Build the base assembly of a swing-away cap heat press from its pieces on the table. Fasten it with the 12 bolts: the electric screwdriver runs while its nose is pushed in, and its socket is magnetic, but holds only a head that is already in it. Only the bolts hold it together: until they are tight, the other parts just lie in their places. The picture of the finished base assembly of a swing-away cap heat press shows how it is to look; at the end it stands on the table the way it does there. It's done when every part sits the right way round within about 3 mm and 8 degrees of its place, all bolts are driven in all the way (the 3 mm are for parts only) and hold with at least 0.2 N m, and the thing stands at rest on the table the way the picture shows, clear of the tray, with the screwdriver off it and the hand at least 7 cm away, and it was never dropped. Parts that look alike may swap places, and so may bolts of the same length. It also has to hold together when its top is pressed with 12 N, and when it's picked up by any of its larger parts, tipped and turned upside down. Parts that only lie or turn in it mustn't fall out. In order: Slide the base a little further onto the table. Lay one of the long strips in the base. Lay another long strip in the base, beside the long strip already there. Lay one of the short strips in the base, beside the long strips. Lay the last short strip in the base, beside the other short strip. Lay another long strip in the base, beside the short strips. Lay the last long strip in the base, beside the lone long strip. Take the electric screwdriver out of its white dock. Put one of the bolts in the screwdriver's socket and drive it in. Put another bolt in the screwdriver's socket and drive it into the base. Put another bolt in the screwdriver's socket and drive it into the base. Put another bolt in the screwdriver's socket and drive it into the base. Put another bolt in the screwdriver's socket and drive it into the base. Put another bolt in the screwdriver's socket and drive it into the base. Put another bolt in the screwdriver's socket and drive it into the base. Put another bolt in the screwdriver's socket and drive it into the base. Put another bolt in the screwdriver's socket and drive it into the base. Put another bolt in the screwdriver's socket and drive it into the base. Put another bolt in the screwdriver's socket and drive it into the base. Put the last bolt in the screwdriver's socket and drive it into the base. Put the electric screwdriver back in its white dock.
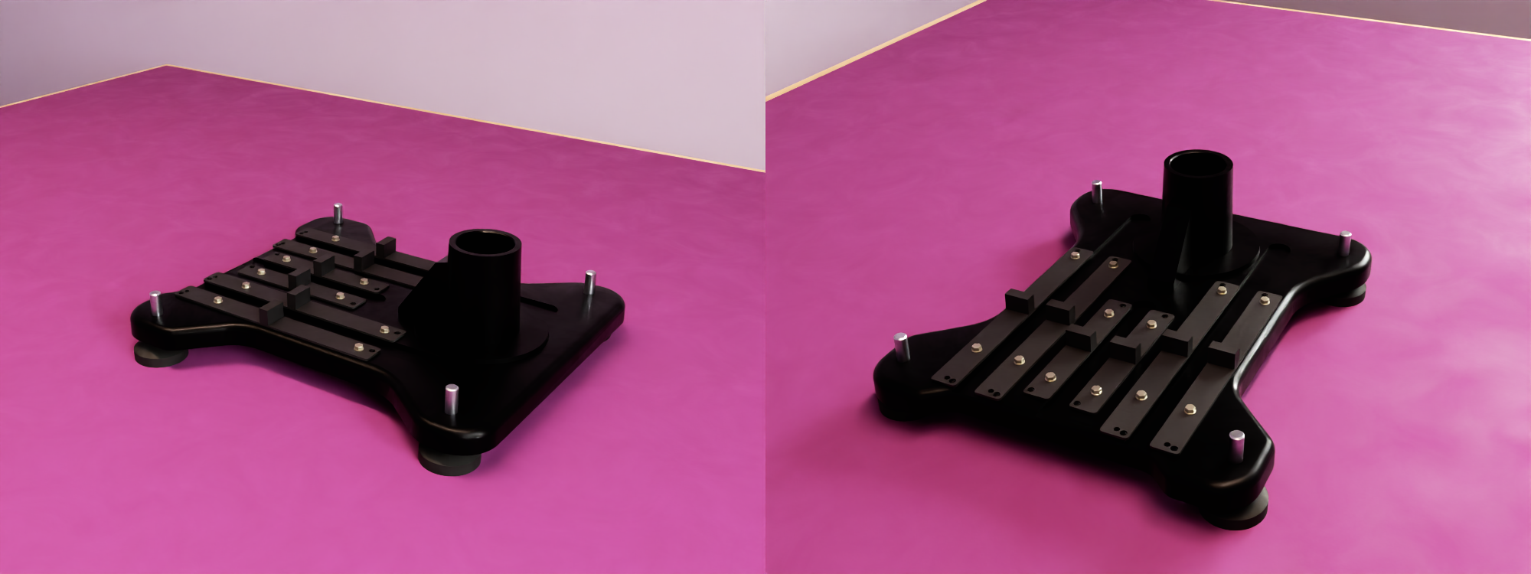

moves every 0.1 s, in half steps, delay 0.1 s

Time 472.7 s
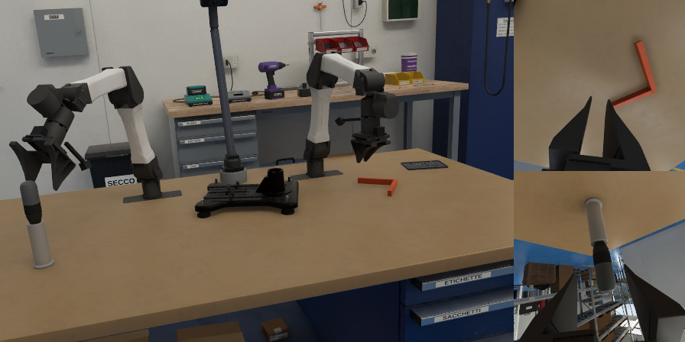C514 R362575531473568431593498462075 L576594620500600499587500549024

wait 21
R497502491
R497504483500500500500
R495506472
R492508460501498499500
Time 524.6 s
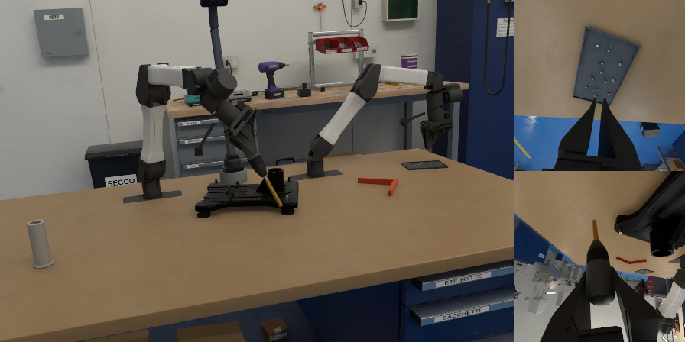C514 R491572572572569496478528594037 L656602690515599503485500599012

hold
hold
hold
hold
hold
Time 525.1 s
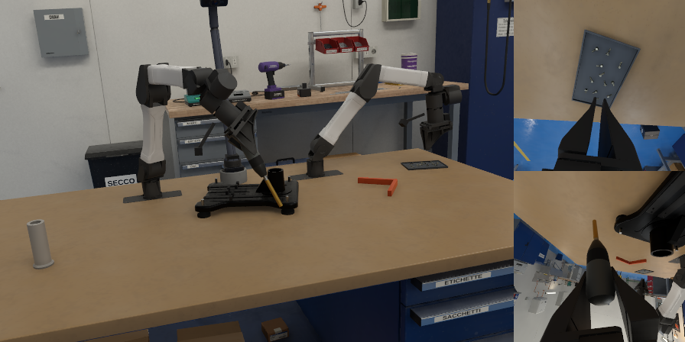C514 R491572572572569496478528594037 L655603690514599503485500599012

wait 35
L504498499500498500500
L504504493500500503500
L509512486499500504497
L516526479499500507506
L524536473499502510500
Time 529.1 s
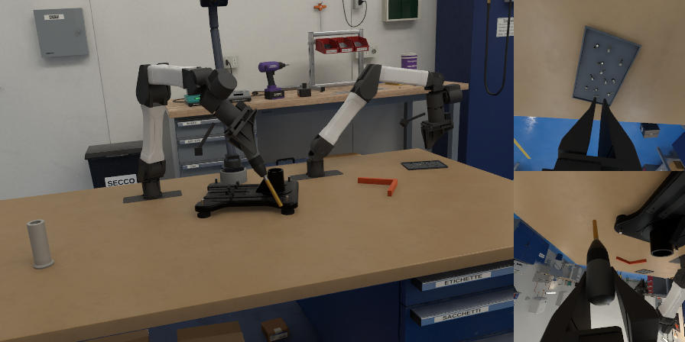C514 R491572572572569496478528594037 L657604689514599502486500599008

L536542471499502507500
L538546473497502506500
L534544478
L527540482499500501500
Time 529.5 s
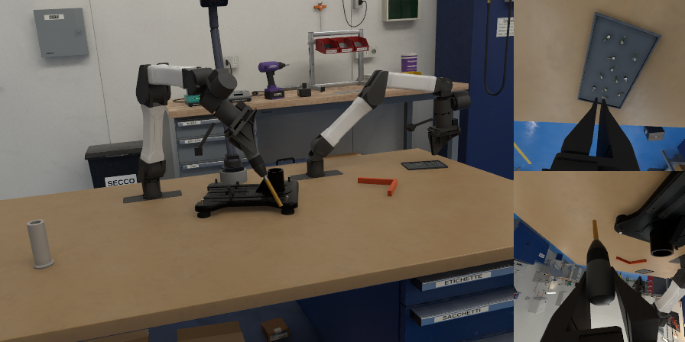C514 R491572572572569496478528594037 L662609685512599502488500599008

L516528487499500501500
L507518490
hold
hold
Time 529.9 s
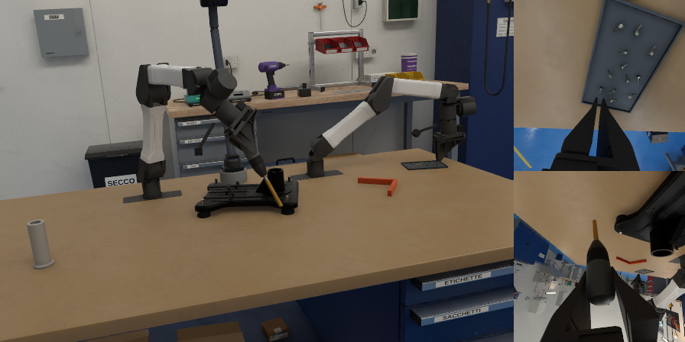C514 R491572572572569496478528594037 L665613684511599501489500599008

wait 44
L503506500
L504508501
L503512503
L503518503
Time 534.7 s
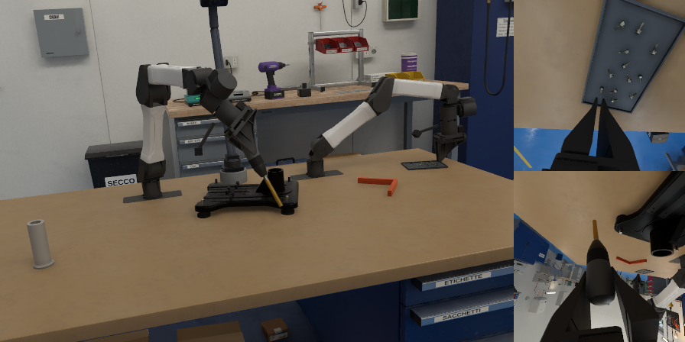C514 R491572572572569496478528594037 L665614684511599502489500599008

L501520501
L503520500
L504516501499500499500
L504514501499500499500
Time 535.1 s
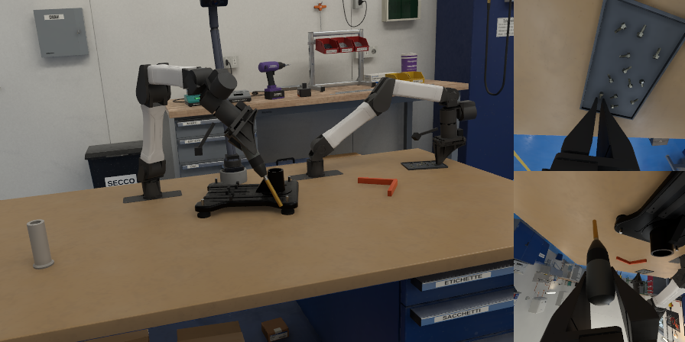C514 R491572572572569496478528594037 L664617685510600501488500599008

L503510503
hold
L503506500500500500500
hold
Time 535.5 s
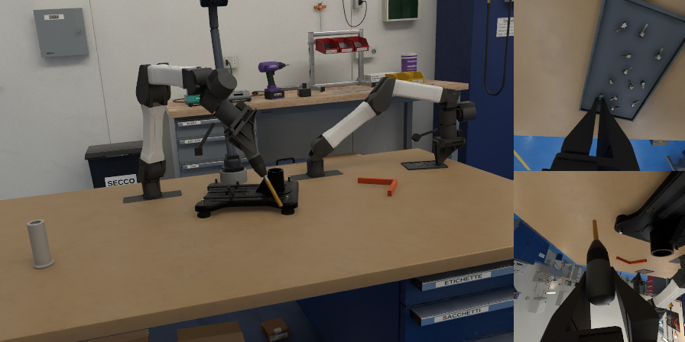C514 R491572572572569496478528594037 L664617685510599501488500599008

hold
hold
hold
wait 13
L501506501500500500492
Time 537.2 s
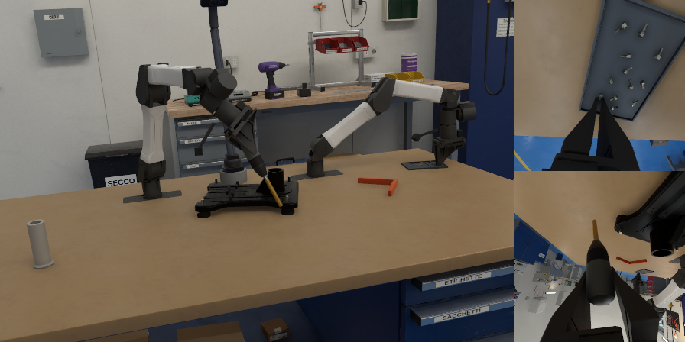C514 R491572572572569496478528594037 L664617685510599501488500599004

hold
hold
hold
hold
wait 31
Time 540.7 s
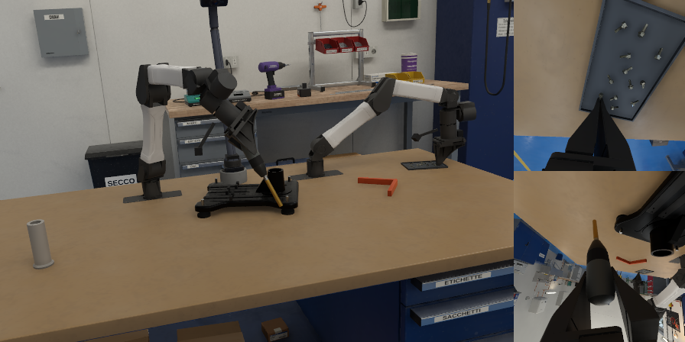C514 R491572572572569496478528594037 L664617685510599501488500599001

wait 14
R513480490494504491500 L499500499
R509478492499520493500 L492486491497498503500
R500474494503542497500 L487472476494496506500
R490468504510564499500 L492462443489496503500
R484460513511582497500 L496462411484496498500
R480454522514594492500 L495476378479498498500
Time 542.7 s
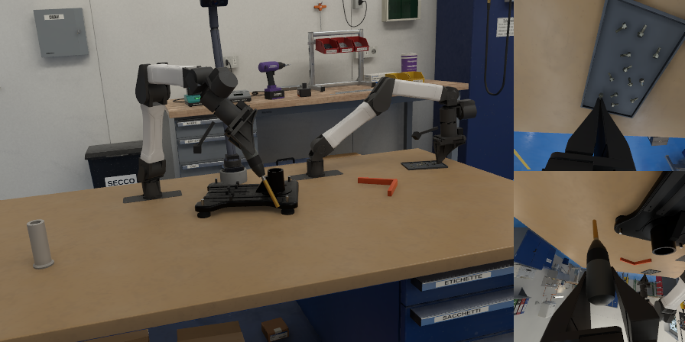C514 R490571575569571488492524597037 L665614681511599500488501599001

R480450531511598486500 L494484360477500497500
R480446534510600479500 L487486350477500497500
R481442535507598470500 L479488344477502500500
R484438532506596463500 L470488347477502500500
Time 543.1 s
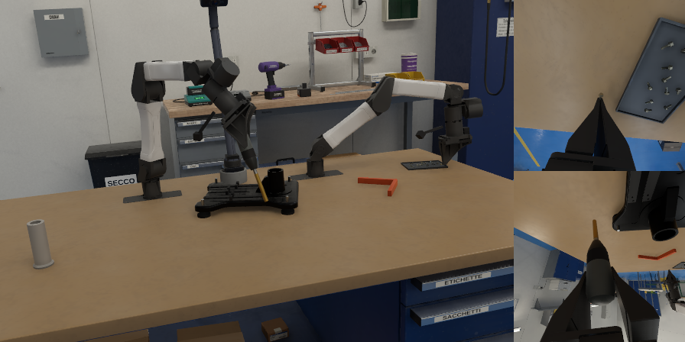C514 R486566583561573468530516594037 L663612662510599491491510599001

R486436531505592456500 L463488351477502503500
R487434527502590451500 L456486355477502503500
R487434524502588445500 L452484360479502504500
R487430518500586441500 L446486362477502505500
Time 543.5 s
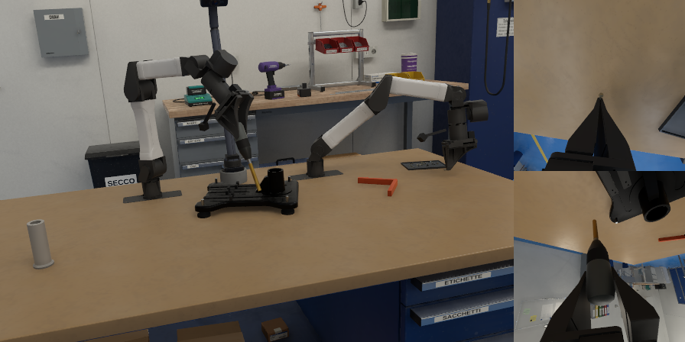C514 R482560592554566447567504574037 L655611638507598481496519598001

R489426514499584436500 L439486364479504507500
R487424510498578432500 L433486367480504508500
R484426507498572432500 L429482368480504508500
R484432507496560436500 L426480371480504511500
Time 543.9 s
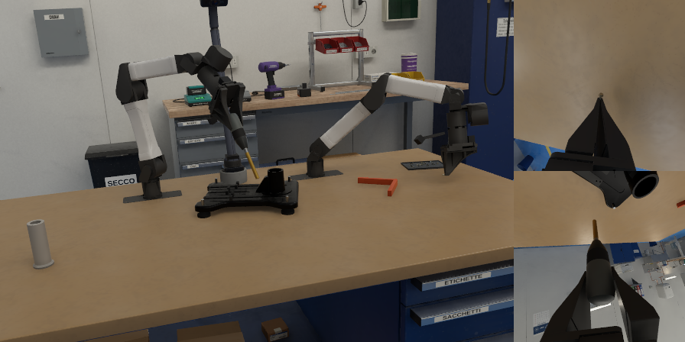C514 R479554597549557434585488552037 L646610621503597474499526597001

R487440507496548445500 L422478372480504511500
R489456511497530460500 L415478373480504514500
R491470511497516475500 L406478379481504515500
R497480508497506486500 L399478386483504517500
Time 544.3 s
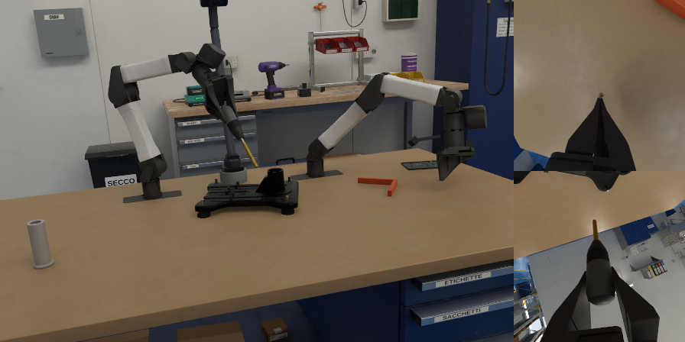C514 R476549601546549426589472536037 L634608603496595468503533595001

R503486506496500493500 L392478393484504518500
L389478399484504518500
L386476404486504520500
L382476409486504520500
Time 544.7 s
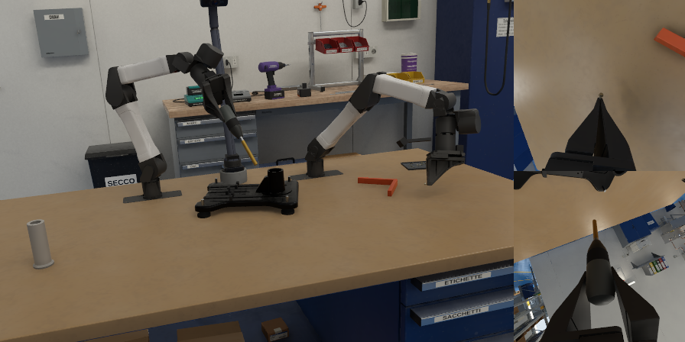C514 R475549603546549426589471536037 L617607588486592463505538592001

R504482493496502493500 L379474414487506521500
L376474423490506521500
L375472430490506521500
L369472435491506523500
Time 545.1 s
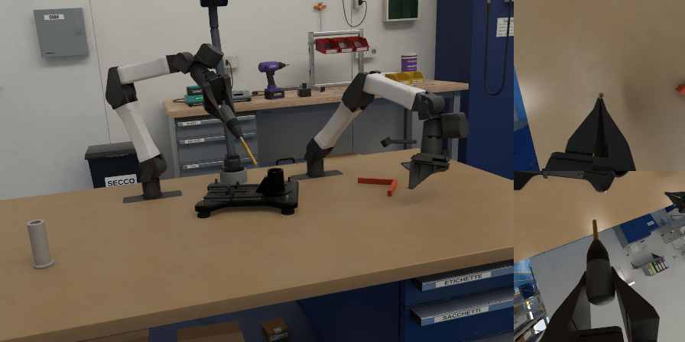C514 R475550603546549426589471536037 L596604575475588460506542590001

L365470442493506524500
L362472451494508525500
L359474459496508527500
L356476465497508525500
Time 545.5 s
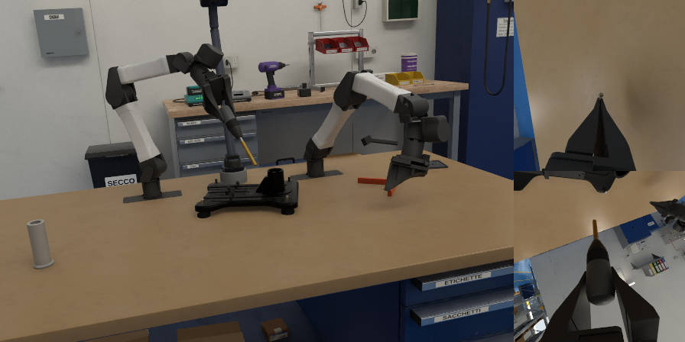C514 R475550603546550426589471536037 L578602569465585461507544589001

L356474471498508527500
L357472475498508527500
L357468481500510528500
L354466489501510527500
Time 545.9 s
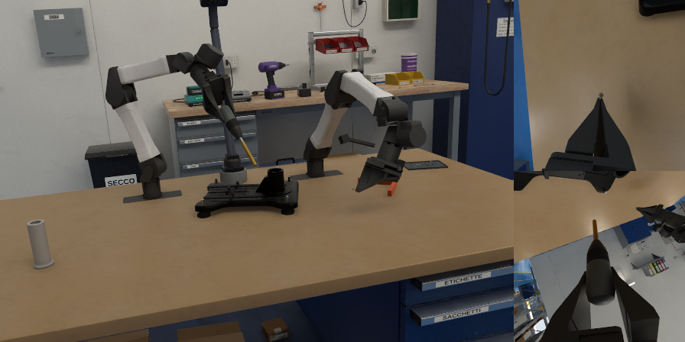C514 R475550603546550426589471536037 L556600566453581465509544589001

L354464497504510527500
L354466506505512528500
L356470513507512527500
L356472522510512527500
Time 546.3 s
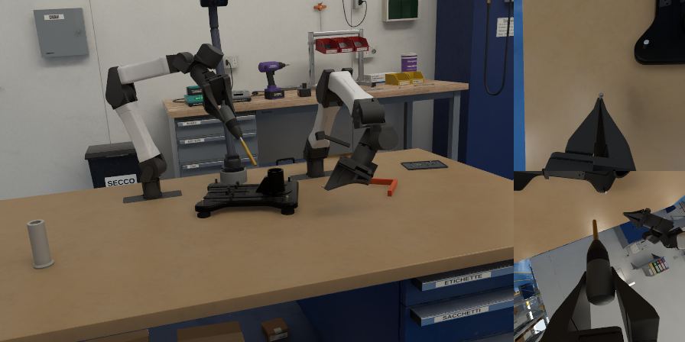C514 R475550603546550426589471536037 L535596567442576471511543590001

L358470527510512527500
L361468533511512526500
L368468537513514524500
L381470542513514521500
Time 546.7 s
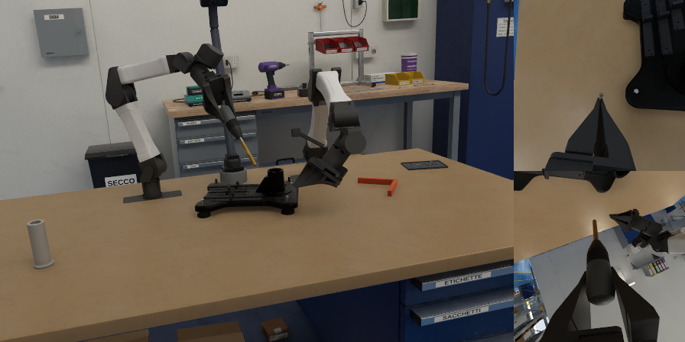C514 R475550603546550426589471536037 L513594572432571481515539591001

L398472544511512517500
L420472545510510513500
L443472539507506507500
L466476528
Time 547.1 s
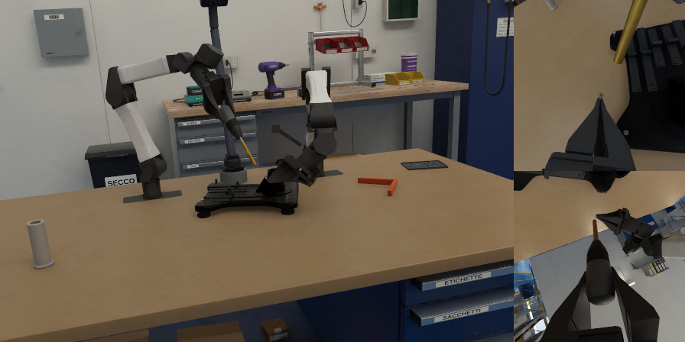C514 R475550603546550426589471536037 L497591580426567491520534592001

L483482517500502503500
hold
L497492503
hold
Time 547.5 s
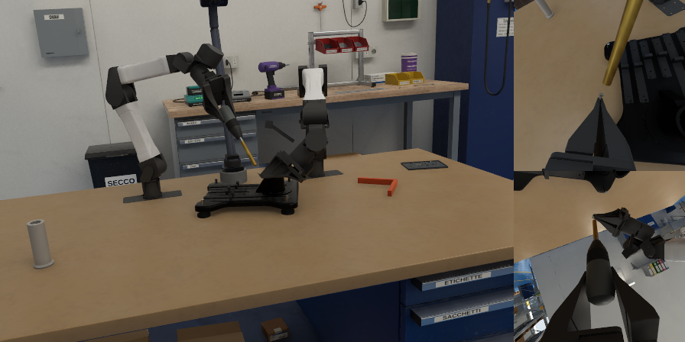C514 R475550603546550426589471536037 L495589582426566492521534592001

hold
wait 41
L497492503499500501500
L497490506500500500500
L496488507
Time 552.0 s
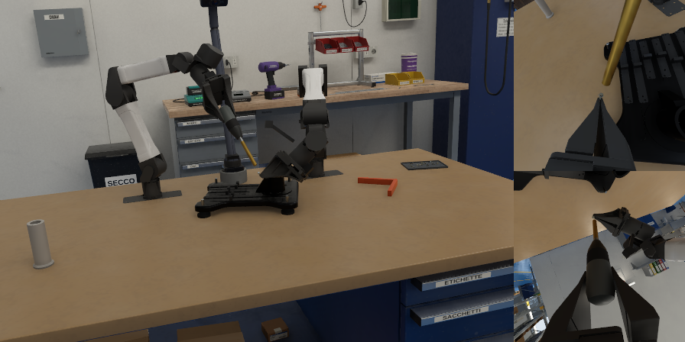C514 R475550603546550426589471536037 L495589582426566492521534592001

L497486508499500499500
L497486508
L497488508
L499492507501500499500
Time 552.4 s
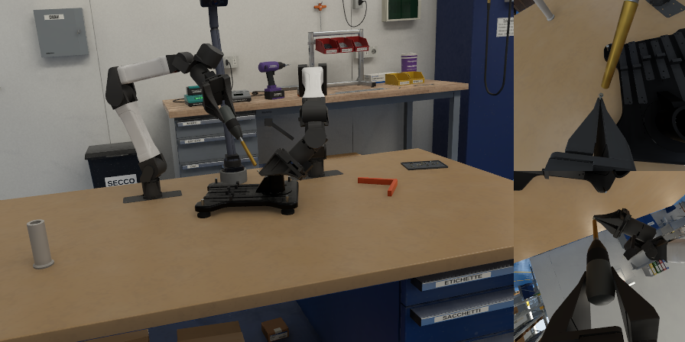C514 R475550603546550426589471536037 L495587583425566492521535591001

hold
hold
hold
hold
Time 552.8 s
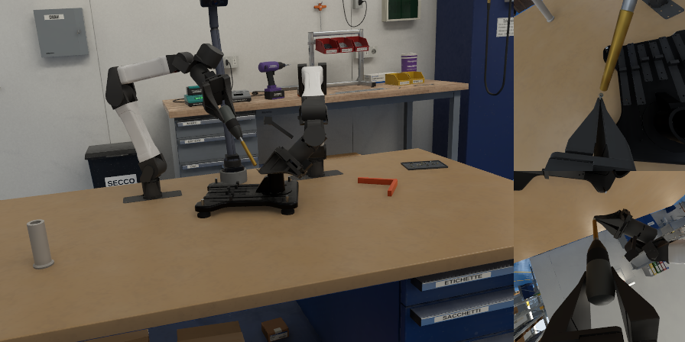C514 R475550603546549426589471536037 L495587584425566492521535591001

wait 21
R510480496496502490500 L501498501500498497500
R511478494494502489500
L500496503
R513478493 L499496504
L497494506
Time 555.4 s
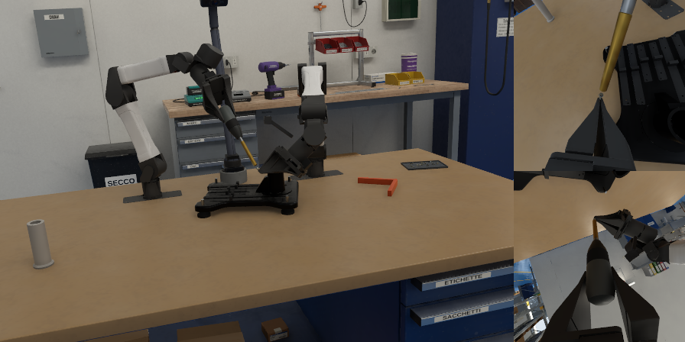C514 R475550603546549426589471536037 L494586584426566492521535591001

L499494507
R511478492 L500494506
L499494504
L497492503501498499500
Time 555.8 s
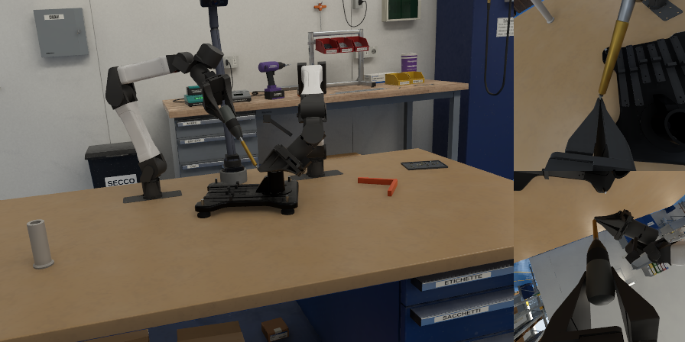C514 R475550603546550426589471536037 L494585585426566492521536591001

L496490501501500501500
L497490500
L501490499499500501500
L504492499
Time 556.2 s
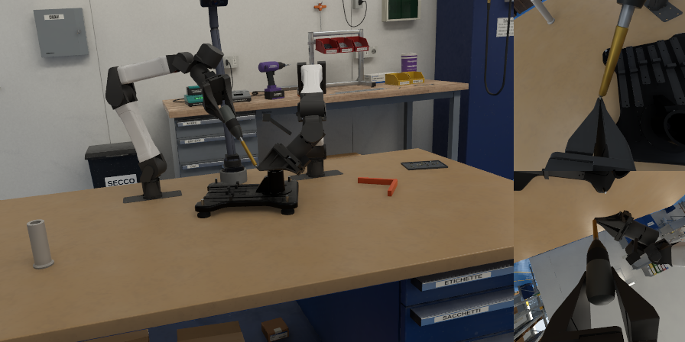C514 R475550603546550426589471536037 L494584584426566491521536591001

hold
L499494501
L494494503
L493496504
L493498504
L494498503501500501500
L494500500
L496496499501500501500
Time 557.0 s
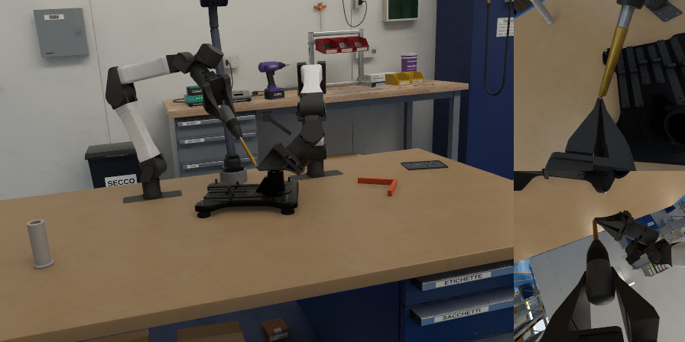C514 R475550603546550426589471536037 L494585585426566492522536591001

L497496500
L500494500
L503492500
L504492501500500503500
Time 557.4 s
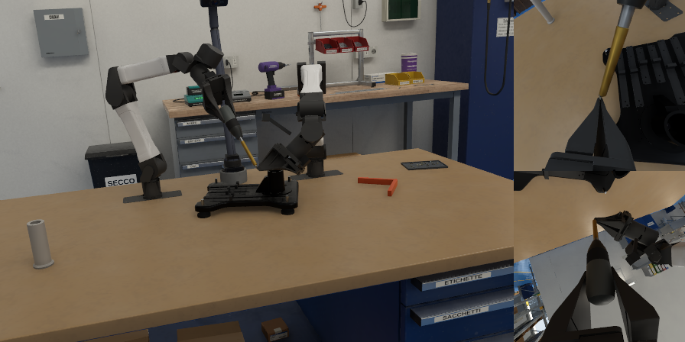C514 R475550603546549426589471536037 L494584585426567491522536591001

L503490506
L497492508
L493492507
L491492506
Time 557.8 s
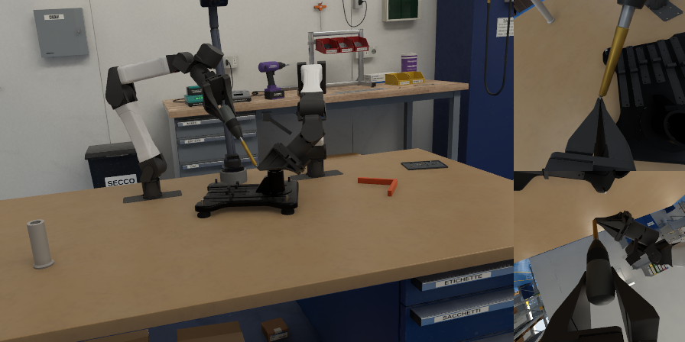C514 R475550603546549426589471536037 L494584585426567491522536591001

L491492503
L493492504501500504500
hold
L496492504
L497492503501500504500
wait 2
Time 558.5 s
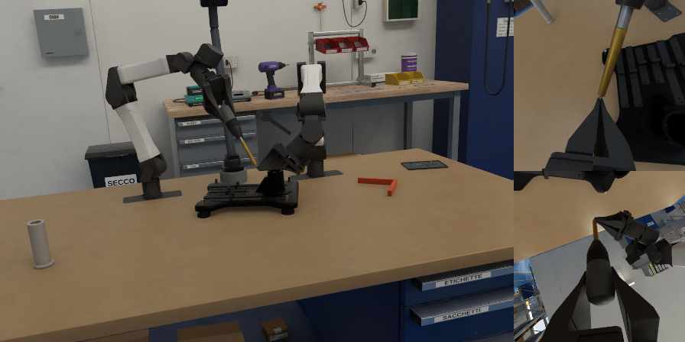C514 R475550603546549426589471536037 L494584585426567492521535591001

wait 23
R513476493492496491500 L497490503
R518474493486486497500 L496488504
R521474496477472505500 L497486506
R524474496472458514500 L499484504500502506500
R524476499466448520500 L500484503
R524476499463440522500 L501488501499502504500
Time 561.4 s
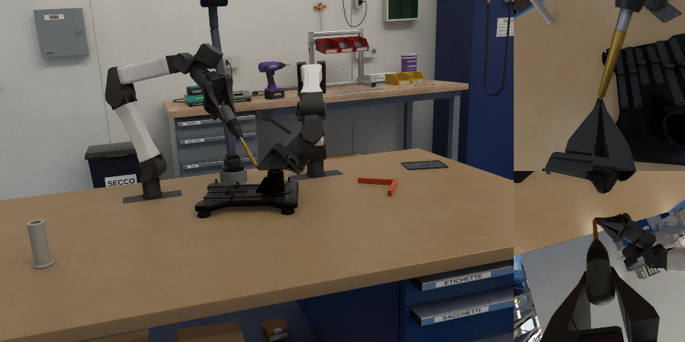C514 R475550603550549428586480547037 L494584585426566492521535591001

R524476502460436525500
R523478503460436525500
R520478503460436525500 L494492503
R518478504460436525500 L491490503
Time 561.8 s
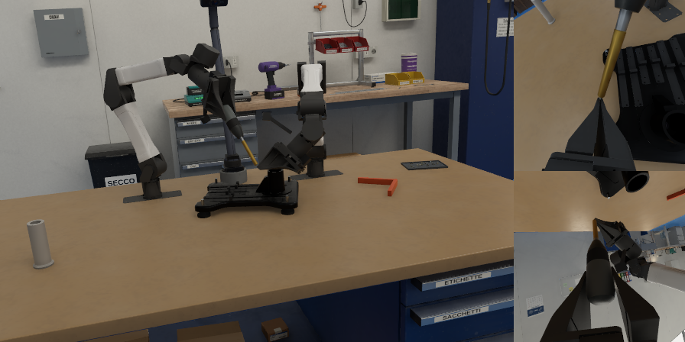C514 R476550603561548436572500569037 L494584585426566491521536591001

R516480504460436525500 L490492501
R514484506462436527500 L490492501
R513488507462436529500 L490494501501500504500
R511490506462436529500 L490496501
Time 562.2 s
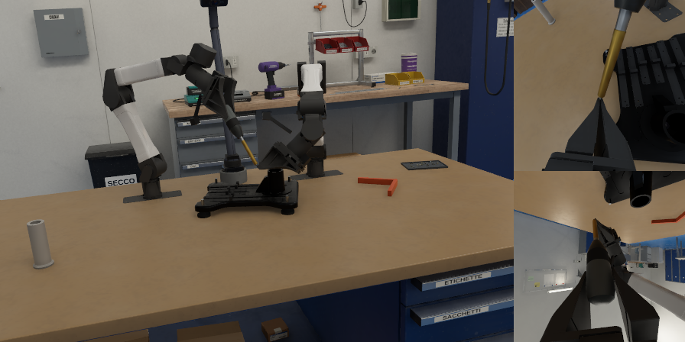C514 R476550604569550448547523585037 L494584585426567491522536591001

R510490504463438528500 L491496503
R511488503466442525500
R511486500472452520500 L496494501
R513484496477466511500 L497492500
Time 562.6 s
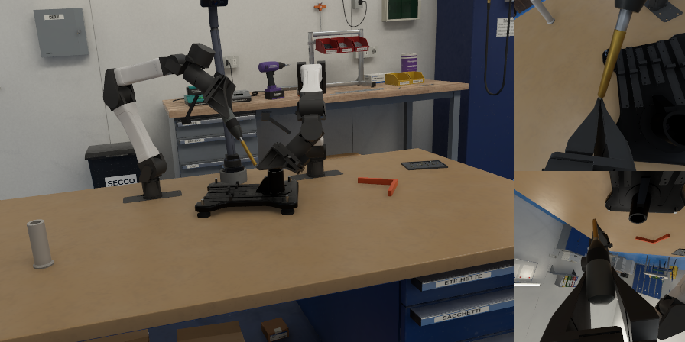C514 R475551604573555459521540589037 L493584585426567492521535591001

R511480494 L500490500
R514476492489490494500 L501490501499500504500
R514472492490496490500 L504494499499500501500
R514470492 L506502497497500500500
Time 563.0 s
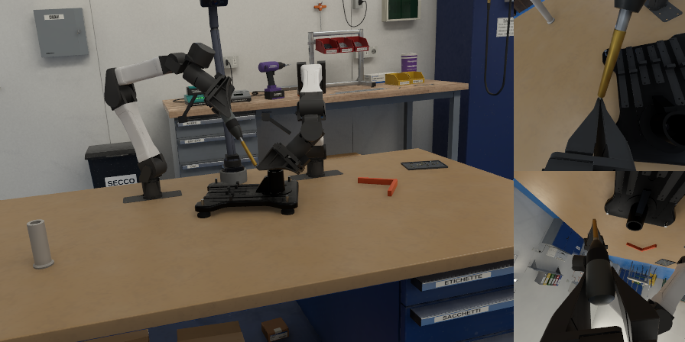C514 R475551604573556462513543589037 L494584585426567491521536591001

R516468490 L509510494497500497500
L511514492
L510516490
hold
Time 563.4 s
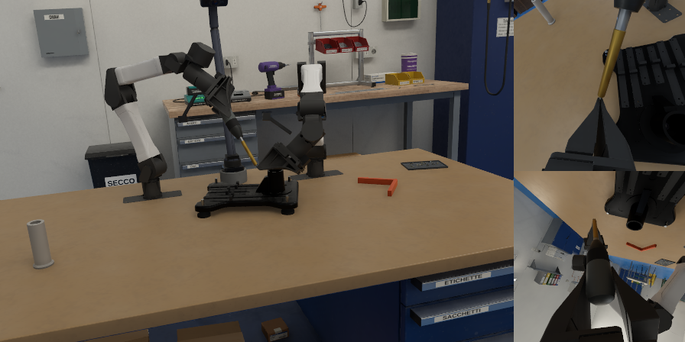C514 R475550604573556462513544589037 L494584585425565491521536591001

L507516490
hold
hold
L509514492497498491500
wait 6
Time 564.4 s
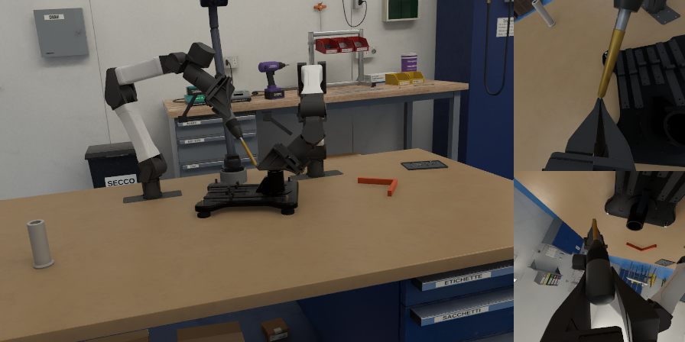C514 R475550604573556462513543589037 L494584585424565492521536591001

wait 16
L507510493497498494500
L506506494497500497515
L506506494499500499511
hold
L501502499
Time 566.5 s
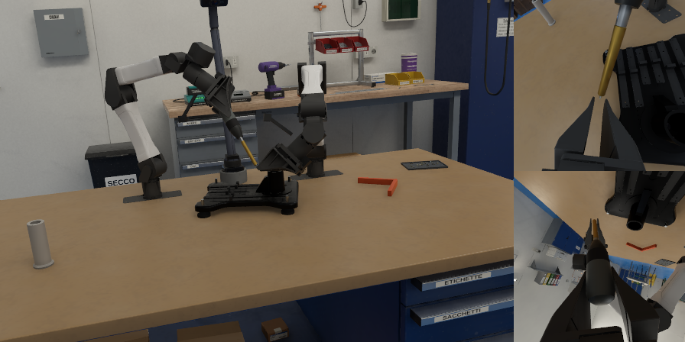C514 R475550604574556462513544589037 L495585584425565491521536591012

L503500503
L506500503499502501500
L507500501
L511500500499504501500
L511502500
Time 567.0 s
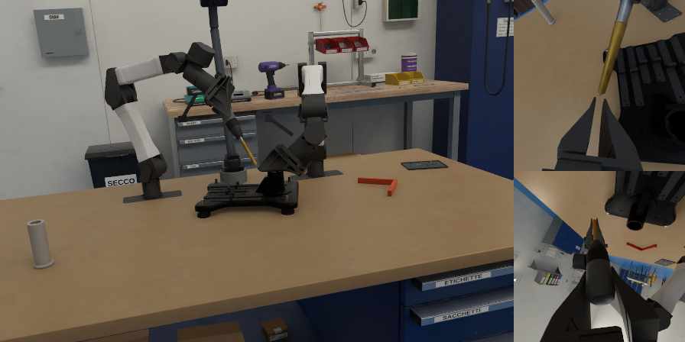C514 R475550604574556462513544589037 L495585584425565491521536591012

L514502497500502503500
L513504499
L510502499
hold
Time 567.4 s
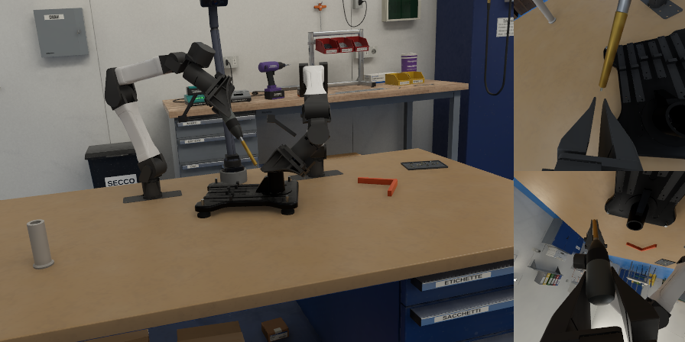C514 R475550604574556462513544589037 L498586583425565491521536591012

hold
hold
hold
hold
hold
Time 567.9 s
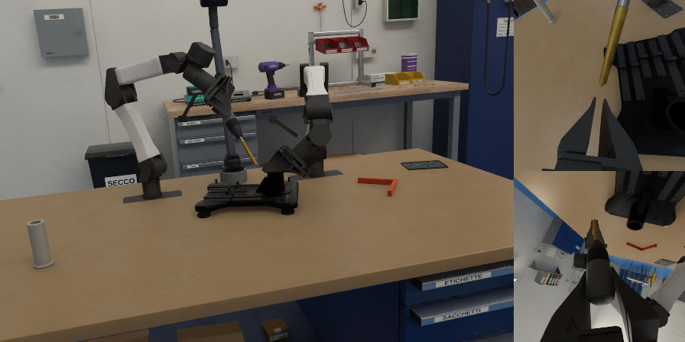C514 R475550604574556462513544589037 L498586583425565491521536591012

hold
hold
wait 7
R513472493492498489500
hold
